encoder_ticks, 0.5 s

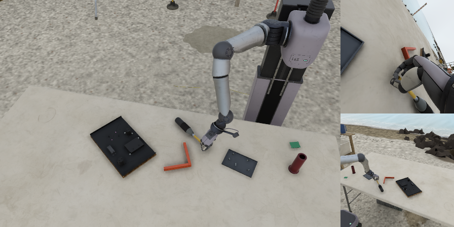R joints 99 47 23 91 36 41 -53, 479 -360 13, -5 -5 -100, 77 -64 0, 0, tips 15 34 90, 16 45 91, 5 37 57, -9 35 51. Torso joints 828. Base. Camera 1229 -364 1125, -64 -15 -76, -22 98 -1
3169,2586,2305,3088,2452,2519,1442,0,15,34,90,16,45,91,5,37,57,-9,35,51,828,0,0,2048

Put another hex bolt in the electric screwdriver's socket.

3172,2593,2300,3091,2447,2516,1442,0,15,35,90,16,43,90,5,37,58,-9,35,51,828,0,0,2048
